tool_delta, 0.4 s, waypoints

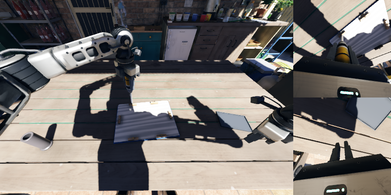R 403 384 143, 0 100 0, 87 0 49, 14. L -83 312 368, -1 100 0, 71 1 -70, 32. Base. Head 1 47. Camera 476, 0 73 68, 100 0 0

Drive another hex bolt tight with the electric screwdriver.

R500500500 L502500504500500500488 E500500
